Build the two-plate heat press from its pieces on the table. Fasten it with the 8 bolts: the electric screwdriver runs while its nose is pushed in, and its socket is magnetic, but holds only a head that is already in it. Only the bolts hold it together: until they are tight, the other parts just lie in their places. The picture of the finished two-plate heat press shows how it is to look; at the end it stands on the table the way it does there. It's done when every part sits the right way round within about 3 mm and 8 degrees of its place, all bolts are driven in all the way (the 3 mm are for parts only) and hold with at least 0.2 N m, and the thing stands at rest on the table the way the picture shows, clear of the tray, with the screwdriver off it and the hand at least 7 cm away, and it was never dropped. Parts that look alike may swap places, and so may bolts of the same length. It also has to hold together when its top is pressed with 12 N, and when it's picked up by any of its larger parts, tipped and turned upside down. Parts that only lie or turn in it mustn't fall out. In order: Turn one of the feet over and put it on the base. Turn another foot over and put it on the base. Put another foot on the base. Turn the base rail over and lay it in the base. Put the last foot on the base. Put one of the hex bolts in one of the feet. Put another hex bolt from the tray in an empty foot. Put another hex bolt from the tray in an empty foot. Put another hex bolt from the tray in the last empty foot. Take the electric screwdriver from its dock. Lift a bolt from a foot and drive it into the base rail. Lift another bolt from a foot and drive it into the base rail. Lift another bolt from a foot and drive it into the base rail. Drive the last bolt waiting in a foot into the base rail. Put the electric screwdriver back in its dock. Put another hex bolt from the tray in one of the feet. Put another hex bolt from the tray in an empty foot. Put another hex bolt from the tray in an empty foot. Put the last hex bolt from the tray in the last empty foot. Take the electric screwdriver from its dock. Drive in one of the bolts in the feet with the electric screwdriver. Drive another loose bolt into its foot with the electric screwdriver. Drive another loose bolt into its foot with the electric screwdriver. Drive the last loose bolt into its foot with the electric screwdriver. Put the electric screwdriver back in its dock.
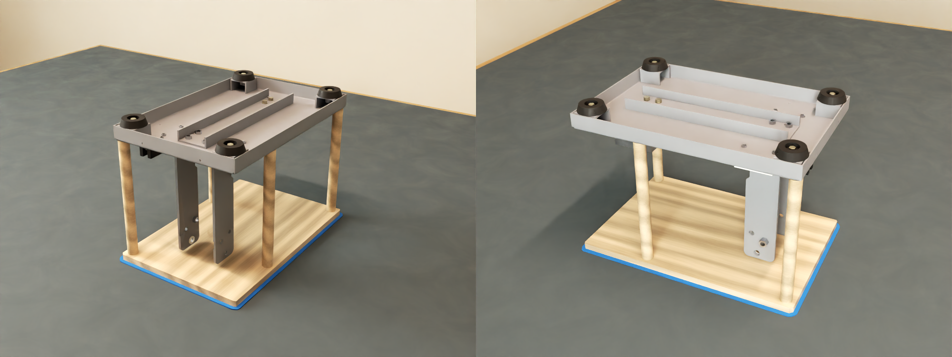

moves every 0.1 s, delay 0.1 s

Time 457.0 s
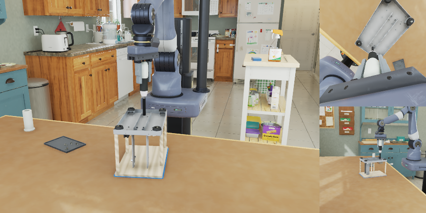C516 R485548512499600501433501426035e502450584

hold
hold
hold
hold
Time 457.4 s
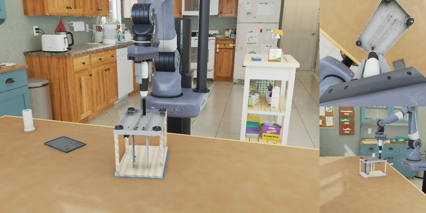C516 R485548512499600501433501426035e502450584

hold
hold
hold
hold
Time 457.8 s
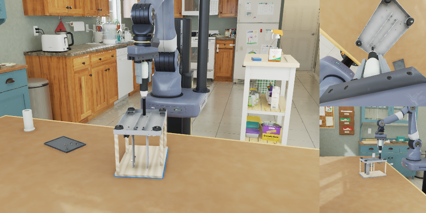C516 R485548512499600501433501426035e502450584

hold
hold
hold
hold
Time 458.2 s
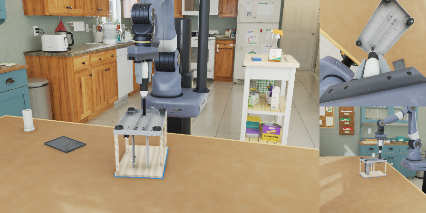C516 R485548512499600501433501426035e502450584

hold
hold
hold
hold
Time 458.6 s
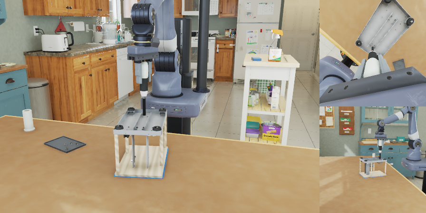C516 R485548512499600501433501426035e502450584

hold
hold
hold
hold
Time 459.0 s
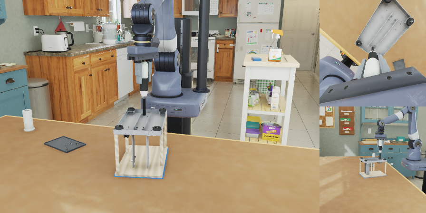C516 R485548512499600501433501426035e502450584

hold
hold
hold
hold
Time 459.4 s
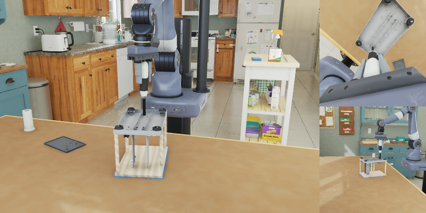C516 R485548512499600501433501426035e502450584

hold
hold
hold
hold
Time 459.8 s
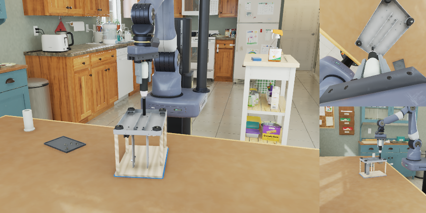C516 R485548512499600501433501426035e502450584

hold
hold
hold
hold
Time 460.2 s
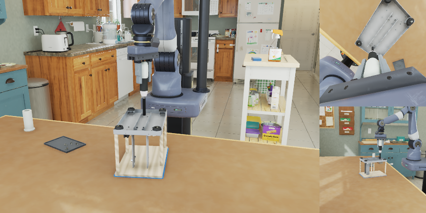C516 R485548512499600501433501426035e502450584

hold
hold
hold
hold
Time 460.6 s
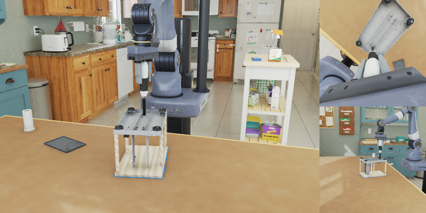C516 R485548512499600501433501426035e502450584

hold
hold
hold
R499503500
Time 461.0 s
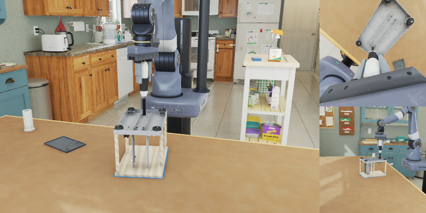C516 R485548512499600501433501426035e502450584

R499496500499503500500
R499486500499508500500
R504483501499518500500
R509481502500528500500
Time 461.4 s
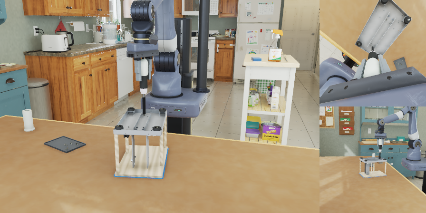C516 R485543512500600501423500436035e503450587

R513485503500532500500
R514488503500533500500
R515490503500534500500
R515490502500534500500
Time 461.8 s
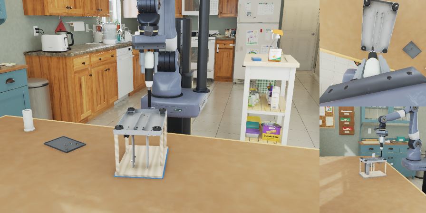C516 R491538513499600501402499480035e505449590

R516491502500533499500
R517491503500533499500
R515492503500528500500
R513494502500521500500
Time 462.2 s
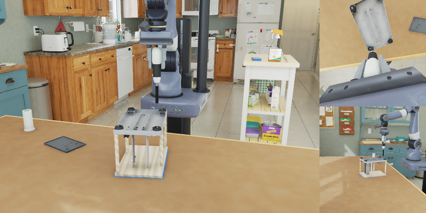C516 R498535514500600501404499527035e506448593

R508497502500512500500
hold
R500499501500501499500
hold
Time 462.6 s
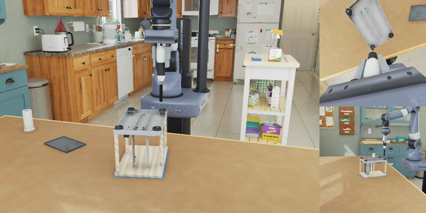C516 R501534514500600501407500537035e506448594

hold
hold
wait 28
R500500501499500502500
R504506504496500506500
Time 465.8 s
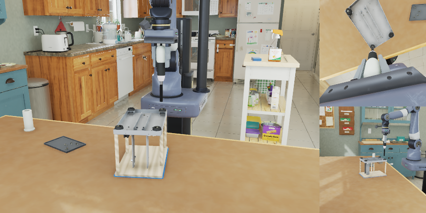C516 R501534514499600501407499537035e506448594

R508511507493500509500
R509513508494500508500
R507513507496500505500
R503509503498500503500
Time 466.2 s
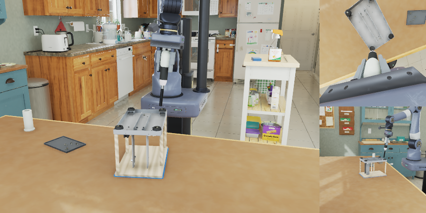C516 R504540517488599493408492538035e508448599

R500504501
R499501501
R500500501
R501499502
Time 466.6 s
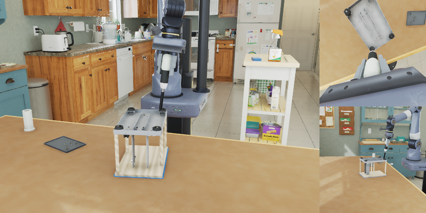C516 R504542517487599492408491538035e508448598

R501499502
R502499503
R502500503
R503500503
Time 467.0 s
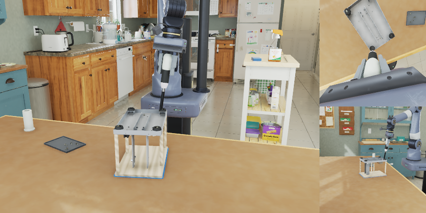C516 R505542518486599492408490538035e508448599

R503501502500498499500
R503501503501489501500
R503502503502479503500
R502502503504465505500
